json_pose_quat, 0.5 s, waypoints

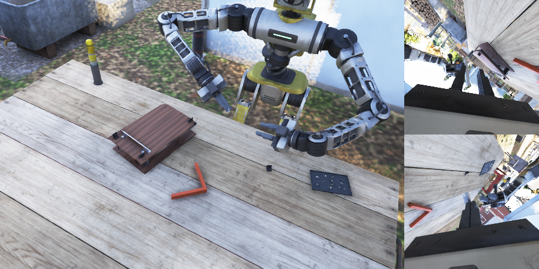R 408 -88 193, 26 83 -49, -65 53 55, 0. L 444 64 181, -25 -92 -30, 87 -8 -48, 27. Base. Camera 1273 182 921, -66 -28 -70, -44 90 6
{"right": {"position": [0.408, -0.088, 0.193], "rotation": [0.281, -0.248, 0.827, 0.419], "gripper": 0.000}, "left": {"position": [0.444, 0.064, 0.181], "rotation": [0.223, 0.491, 0.640, -0.547], "gripper": 0.027}, "base": [0.000, 0.000, 0.000]}

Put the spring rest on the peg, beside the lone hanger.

{"right": {"position": [0.400, -0.187, 0.170], "rotation": [0.208, -0.406, 0.860, 0.229]}, "left": {"position": [0.434, 0.079, 0.143], "rotation": [0.248, 0.705, 0.571, -0.340], "gripper": 0.026}}
